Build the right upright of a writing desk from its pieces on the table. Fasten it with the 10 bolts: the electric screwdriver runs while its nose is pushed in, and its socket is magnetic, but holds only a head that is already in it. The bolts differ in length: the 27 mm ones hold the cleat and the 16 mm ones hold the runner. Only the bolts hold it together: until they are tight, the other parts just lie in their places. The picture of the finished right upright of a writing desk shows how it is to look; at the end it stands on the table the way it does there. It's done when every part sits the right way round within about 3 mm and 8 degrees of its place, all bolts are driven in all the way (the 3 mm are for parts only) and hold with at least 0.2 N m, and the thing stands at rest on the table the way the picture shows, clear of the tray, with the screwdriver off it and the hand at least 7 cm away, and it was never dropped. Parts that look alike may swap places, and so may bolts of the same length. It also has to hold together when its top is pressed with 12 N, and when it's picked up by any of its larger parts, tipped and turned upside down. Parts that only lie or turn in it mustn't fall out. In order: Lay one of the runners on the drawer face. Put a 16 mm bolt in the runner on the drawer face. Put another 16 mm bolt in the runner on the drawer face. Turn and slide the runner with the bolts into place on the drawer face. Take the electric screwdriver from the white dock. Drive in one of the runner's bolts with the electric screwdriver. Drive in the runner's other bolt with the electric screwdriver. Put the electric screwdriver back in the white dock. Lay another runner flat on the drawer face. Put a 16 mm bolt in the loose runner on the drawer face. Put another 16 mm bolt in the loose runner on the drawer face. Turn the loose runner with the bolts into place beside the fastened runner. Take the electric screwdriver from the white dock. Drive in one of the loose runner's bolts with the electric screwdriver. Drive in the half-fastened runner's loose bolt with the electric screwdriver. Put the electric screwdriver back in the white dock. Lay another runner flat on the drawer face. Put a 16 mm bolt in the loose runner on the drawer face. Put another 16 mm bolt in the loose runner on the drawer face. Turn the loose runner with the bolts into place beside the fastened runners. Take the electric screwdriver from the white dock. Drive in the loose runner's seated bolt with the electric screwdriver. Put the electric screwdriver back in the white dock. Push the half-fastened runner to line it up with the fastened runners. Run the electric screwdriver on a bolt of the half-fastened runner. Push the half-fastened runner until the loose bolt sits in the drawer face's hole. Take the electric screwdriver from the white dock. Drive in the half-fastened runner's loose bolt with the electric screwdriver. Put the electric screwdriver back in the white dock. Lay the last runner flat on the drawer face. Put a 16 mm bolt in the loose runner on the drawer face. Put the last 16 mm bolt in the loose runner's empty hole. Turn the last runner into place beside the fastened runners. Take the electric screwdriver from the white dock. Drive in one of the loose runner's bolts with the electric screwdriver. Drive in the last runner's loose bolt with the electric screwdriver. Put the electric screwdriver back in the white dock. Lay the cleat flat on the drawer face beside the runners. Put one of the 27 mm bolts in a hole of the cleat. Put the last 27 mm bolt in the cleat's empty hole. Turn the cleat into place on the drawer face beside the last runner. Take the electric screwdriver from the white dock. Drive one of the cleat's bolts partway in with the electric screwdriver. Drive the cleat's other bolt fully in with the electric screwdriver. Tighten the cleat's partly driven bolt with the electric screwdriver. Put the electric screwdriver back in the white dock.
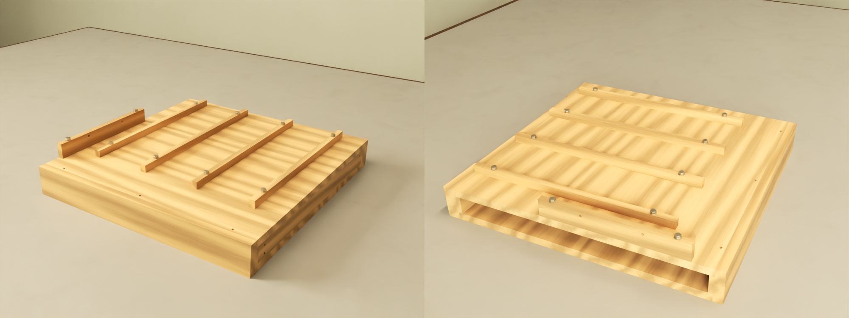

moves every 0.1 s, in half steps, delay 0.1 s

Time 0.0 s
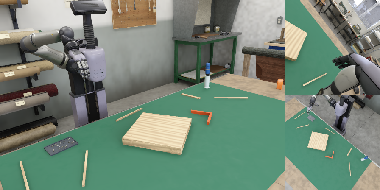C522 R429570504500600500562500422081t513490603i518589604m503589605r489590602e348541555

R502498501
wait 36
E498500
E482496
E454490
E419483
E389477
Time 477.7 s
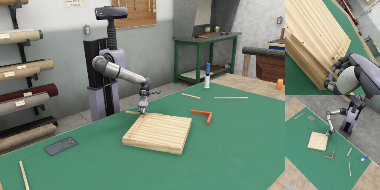C522 R498656561500600500469500405000t515531590i516547591m505537553r492536547e438578573

Ri500497499
hold
hold
hold
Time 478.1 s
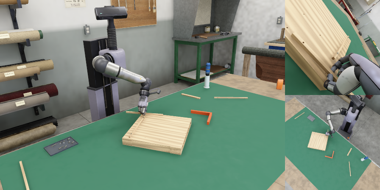C522 R498656561500600500469500405000t515531590i516547591m505537553r492536547e438578573

hold
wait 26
R503492499
R510478497t502505498
R529472489500502500500
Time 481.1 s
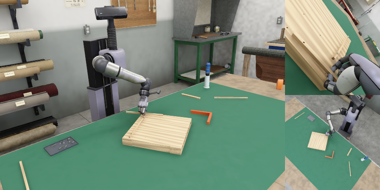C522 R498656561500600500469500405000t515531590i516547591m505537553r492536547e438578573

R555476484500506500500
R577488475500508500500
R589498471500508500500
R593500466500508500500e583526528
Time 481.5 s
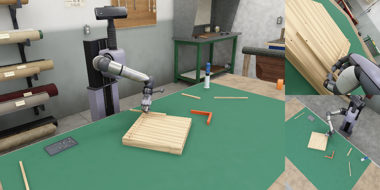C522 R505653558500600501466501406000t516531590i516547591m505537553r492536547e444577575

R594500464500508500500
R589500466498508499500t500504498
R582502468498506499500
R567500473499506497500
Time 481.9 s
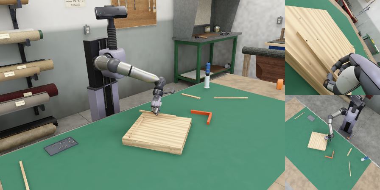C522 R519653552499600501462501408000t516531590i516547591m505537553r492536547e458581580

R552500481
R534498489
hold
hold
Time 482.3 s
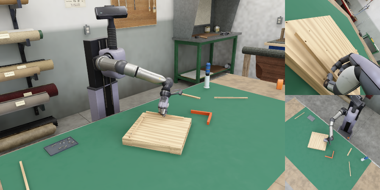C522 R529654548500600501460501409000t515531590i516547591m505537553r492536547e467585586

hold
hold
hold
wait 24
Ri501496498
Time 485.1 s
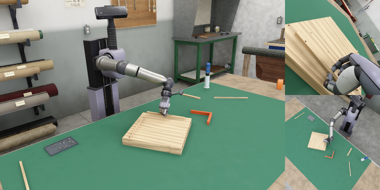C522 R530653548500600501460501409000t515531590i516547591m505537553r492536547e468586586

hold
hold
hold
hold
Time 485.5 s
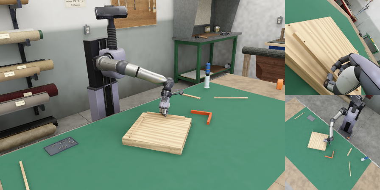C522 R530653548500600501460501409000t515531590i516547591m505537553r492536547e468586586

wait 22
R499500504500496500500
R500502506500490500500
R500506506500486500500
R501508504
R499510504500492500500
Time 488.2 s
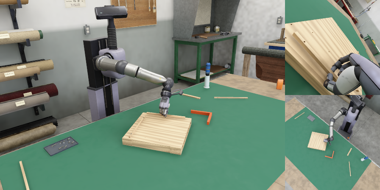C522 R530654548500600501463501407000t515531590i516547591m505537553r492536547e467585586

R499510502
Rt499504499i500496497
hold
hold
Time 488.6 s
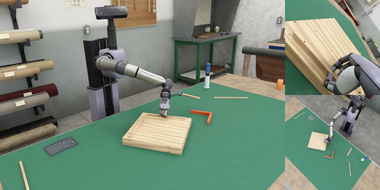C522 R530656548500600501466501406000t515531590i516547591m505537553r492536547e467586585

Ri501496498
Rt501504498
hold
hold
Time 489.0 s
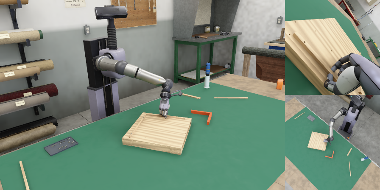C522 R530656548500600501466501406000t515531590i516547591m505537553r492536547e467586585

Rt500503499
Rt500502499i500497498
Ri500497499m500500501r500500501
Ri500498499m500500502r500500502
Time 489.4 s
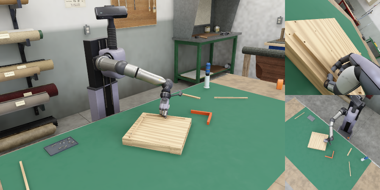C522 R530656548500600501466501406000t515531590i516547591m505537553r492536547e467586585

Rt500501500i500499500m500500501r500500501
Rt500501500i500499500m500500499r500500499
Rt500499500i500501500
Rt500498500i500502500
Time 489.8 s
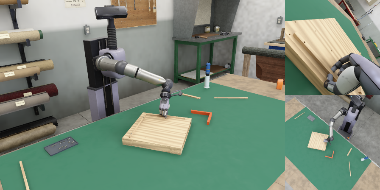C522 R530656548500600501466501406000t515530590i515547591m505537554r492536548e467586585

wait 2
Rt500496500i499504500
hold
Rt500497500i499504500
Rt500499500i500503500
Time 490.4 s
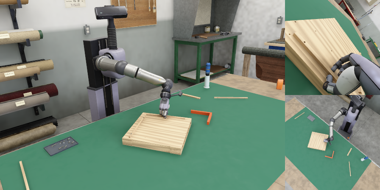C522 R530656548500600501466501406005t515527590i515551591m505537553r492536547e467586585

hold
hold
Ri500499500
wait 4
R499496504
R499488504
R499476504m500500501r500500501e495494496
R501468503m500499505r500499504
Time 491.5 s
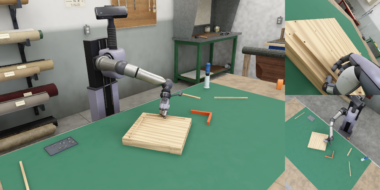C522 R530656548500600501466501406007t515526590i515553591m505537553r492536547e467586585

R501466503i500501501m500499506r500498505
R501472503m500499506r500498505
Rm500500505r500499504
Rr500500503
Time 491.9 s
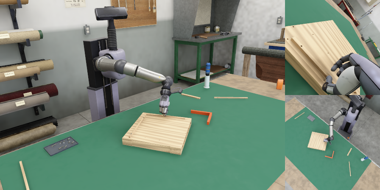C522 R530651548500600501466501406007t515526590i515553591m505536559r492534552e466584585

Rr500500502
hold
Rr500500501
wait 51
R497492503
R491470501500498500500
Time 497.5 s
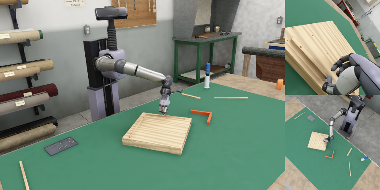C522 R530650549500600501466501406007t515525590i515554592m505536562r492534555e466583585

R477450500500494500500
R442450502498482499500e421452459
R404464506500468500500
R378480507500460500500
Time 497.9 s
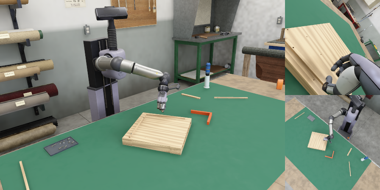C522 R525644548500600500472500404007t515525590i515554592m505536562r492534555e461579582

R367488509500454500500e334474448
R363494508500454500500
R363496508502452501500
R363496503502450501500
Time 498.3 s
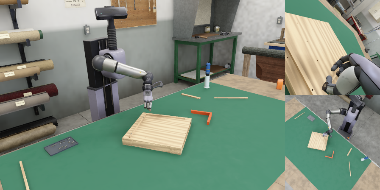C522 R504642548500600500495500400007t515526590i515554592m505536562r492534555e436573573

R363494501502446501500
R363494497500444500500
R365494496500442500500
R367498492500442500500
